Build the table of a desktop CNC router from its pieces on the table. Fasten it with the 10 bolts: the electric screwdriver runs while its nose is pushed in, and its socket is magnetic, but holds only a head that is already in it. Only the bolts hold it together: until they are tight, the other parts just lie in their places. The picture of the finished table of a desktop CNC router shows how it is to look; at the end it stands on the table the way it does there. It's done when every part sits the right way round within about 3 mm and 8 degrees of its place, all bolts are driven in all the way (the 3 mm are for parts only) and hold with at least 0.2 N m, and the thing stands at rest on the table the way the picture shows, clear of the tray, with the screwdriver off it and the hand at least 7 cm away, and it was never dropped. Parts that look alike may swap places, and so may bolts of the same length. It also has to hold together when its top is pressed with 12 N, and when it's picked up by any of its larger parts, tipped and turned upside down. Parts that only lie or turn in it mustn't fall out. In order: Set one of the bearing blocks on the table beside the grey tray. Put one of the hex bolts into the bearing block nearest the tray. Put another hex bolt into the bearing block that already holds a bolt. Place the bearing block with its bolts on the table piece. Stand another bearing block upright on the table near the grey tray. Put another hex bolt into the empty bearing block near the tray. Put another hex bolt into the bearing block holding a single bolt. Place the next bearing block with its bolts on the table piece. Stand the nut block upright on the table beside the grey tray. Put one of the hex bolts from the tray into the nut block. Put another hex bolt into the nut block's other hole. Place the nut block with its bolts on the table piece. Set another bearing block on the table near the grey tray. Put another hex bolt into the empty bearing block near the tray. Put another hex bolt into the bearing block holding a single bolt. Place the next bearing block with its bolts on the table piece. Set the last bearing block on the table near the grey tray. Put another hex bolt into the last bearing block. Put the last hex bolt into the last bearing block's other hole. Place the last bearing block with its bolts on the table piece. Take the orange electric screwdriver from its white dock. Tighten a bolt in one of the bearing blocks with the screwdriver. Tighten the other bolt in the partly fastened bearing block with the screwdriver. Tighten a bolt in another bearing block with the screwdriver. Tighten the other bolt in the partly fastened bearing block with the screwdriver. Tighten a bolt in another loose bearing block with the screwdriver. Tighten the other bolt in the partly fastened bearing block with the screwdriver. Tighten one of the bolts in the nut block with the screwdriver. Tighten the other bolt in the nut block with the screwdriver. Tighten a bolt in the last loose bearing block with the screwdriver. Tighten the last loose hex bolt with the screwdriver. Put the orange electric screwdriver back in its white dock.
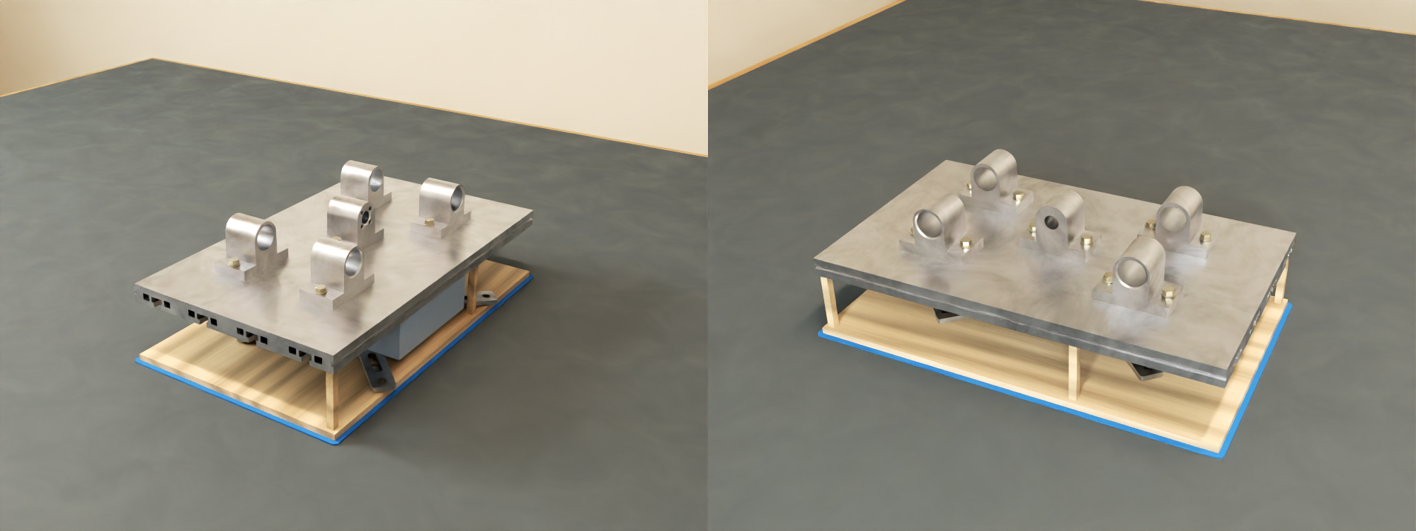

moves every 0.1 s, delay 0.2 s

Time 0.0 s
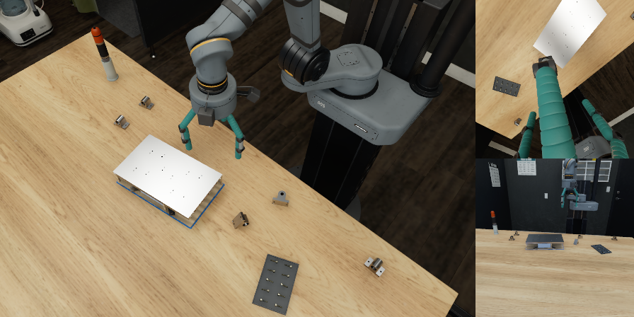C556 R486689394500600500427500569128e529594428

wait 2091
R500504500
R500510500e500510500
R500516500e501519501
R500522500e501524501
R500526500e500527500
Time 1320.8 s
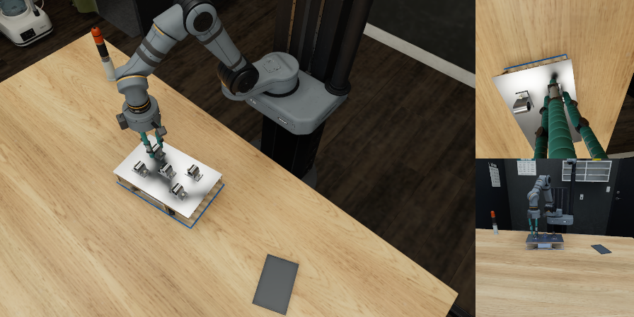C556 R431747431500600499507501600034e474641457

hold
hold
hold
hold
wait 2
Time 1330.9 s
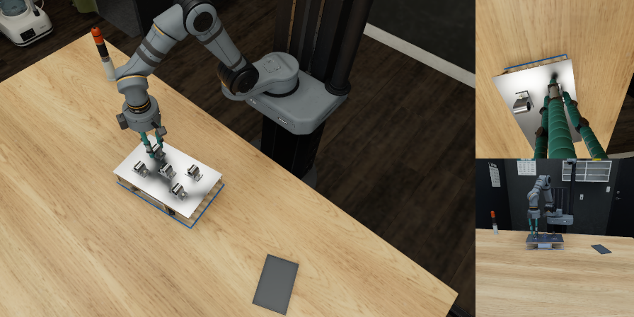C556 R431747431500600499507501600034e474641457

hold
hold
hold
hold
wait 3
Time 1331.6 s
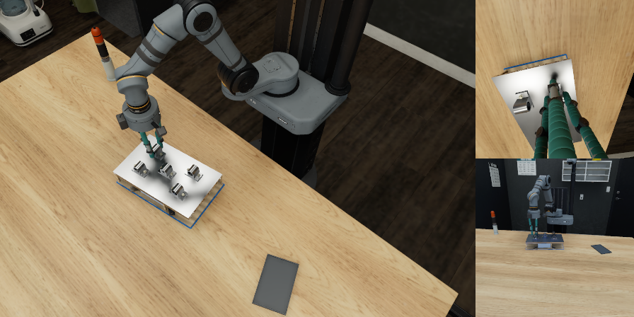C556 R431747431500600499507501600034e474641457

hold
hold
hold
hold
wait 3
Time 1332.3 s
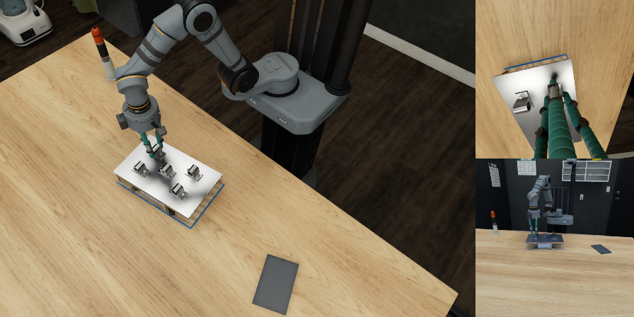C556 R431747431500600499507501600034e474641457

hold
hold
hold
hold
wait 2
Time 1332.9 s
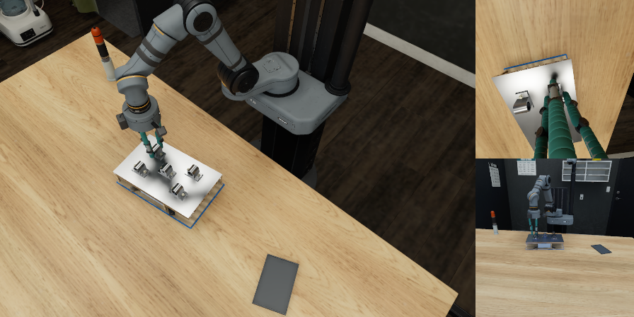C556 R431747431500600499507501600034e474641457

hold
hold
hold
hold
hold
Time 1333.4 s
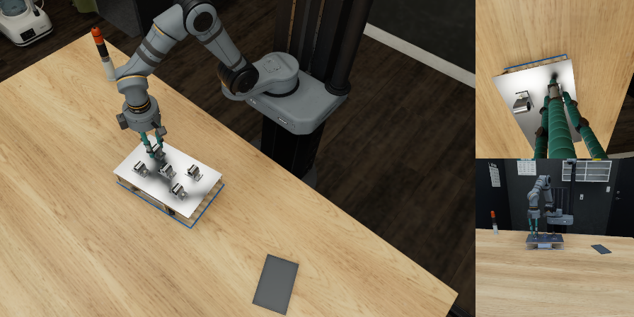C556 R431747431500600499507501600034e474641457

hold
hold
hold
hold
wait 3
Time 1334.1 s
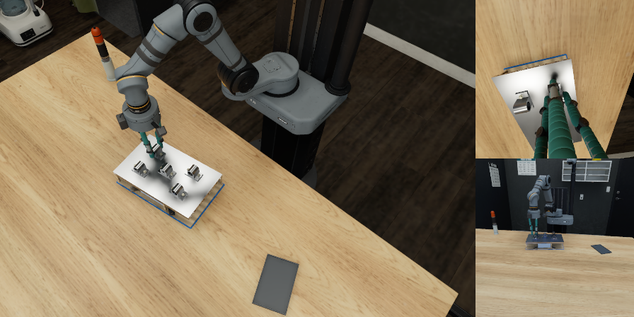C556 R431747431500600499507501600034e474641457

hold
hold
hold
hold
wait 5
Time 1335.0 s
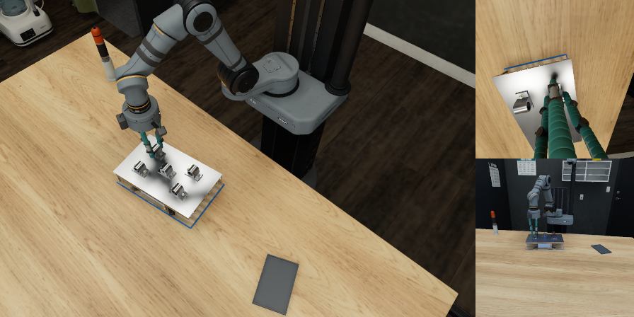C556 R431747431500600499507501600034e474641457

hold
hold
hold
hold
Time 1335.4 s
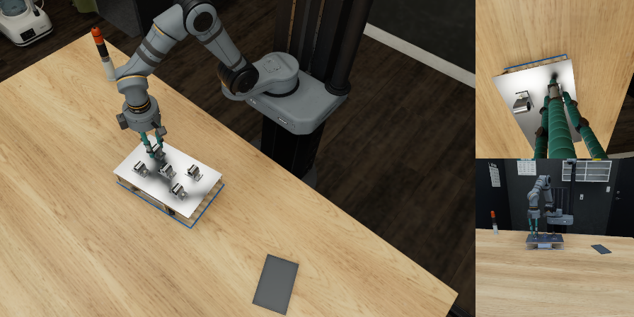C556 R431747431500600499507501600034e474641457

hold
hold
hold
hold
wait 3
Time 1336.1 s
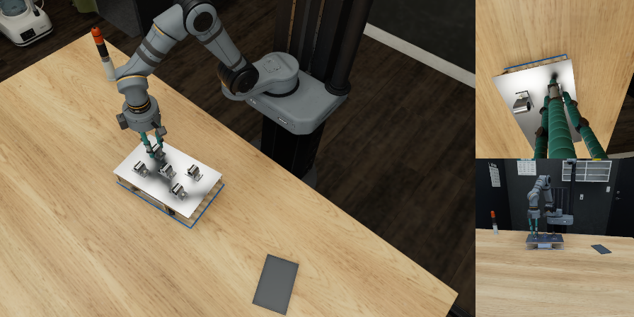C556 R431747431500600499507501600034e474641457

hold
hold
hold
hold
hold
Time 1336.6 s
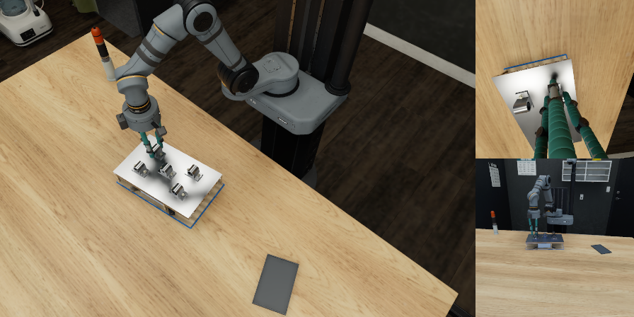C556 R431747431500600499507501600034e474641457

hold
hold
hold
hold
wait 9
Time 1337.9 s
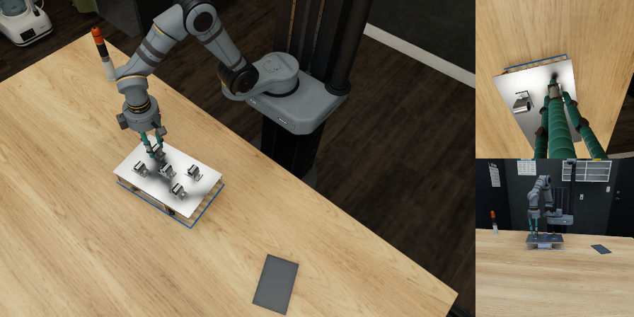C556 R431747431500600499507501600034e474641457

hold
hold
hold
hold
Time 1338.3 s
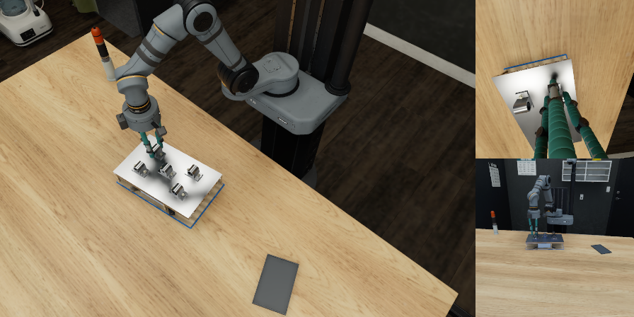C556 R431747431500600499507501600034e474641457

hold
hold
hold
hold
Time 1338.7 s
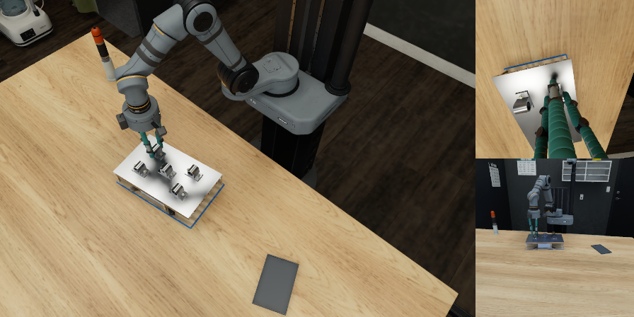C556 R431747431500600499507501600034e474641457

hold
hold
hold
hold
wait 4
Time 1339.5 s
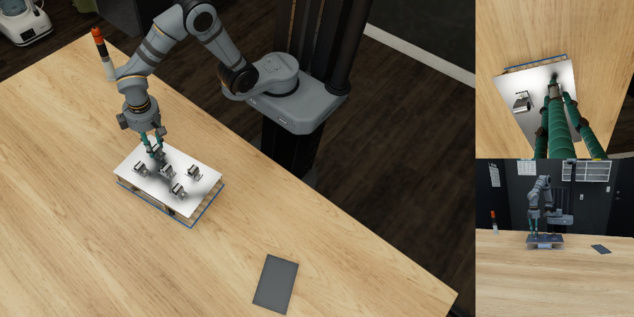C556 R431747431500600499507501600034e474641457

hold
hold
hold
hold
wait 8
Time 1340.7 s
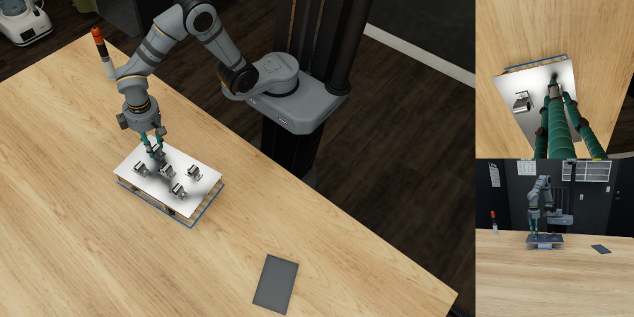C556 R431747431500600499507501600034e474641457

hold
hold
hold
hold
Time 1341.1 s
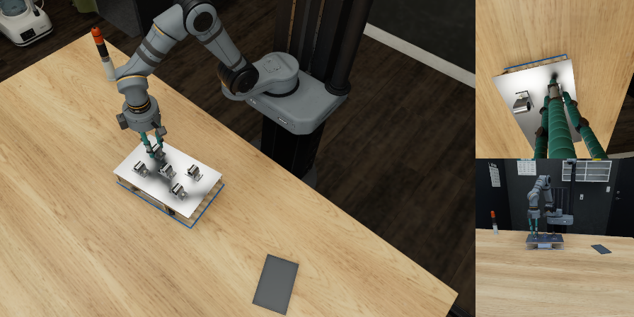C556 R431747431500600499507501600034e474641457

hold
hold
hold
hold
hold
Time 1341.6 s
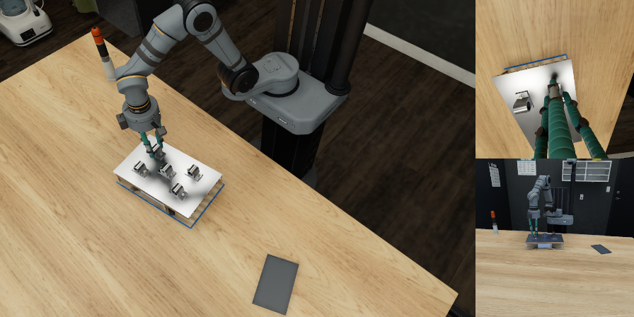C556 R431747431500600499507501600034e474641457

hold
hold
hold
hold
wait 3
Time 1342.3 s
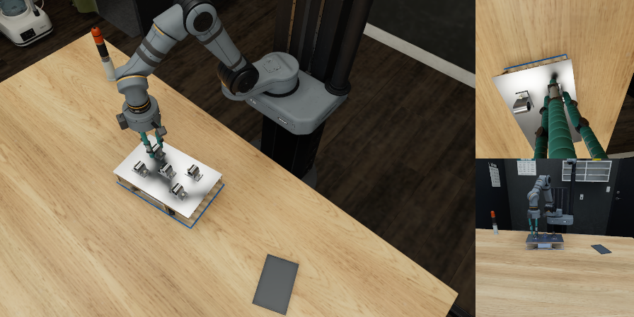C556 R431747431500600499507501600034e474641457

hold
hold
hold
hold
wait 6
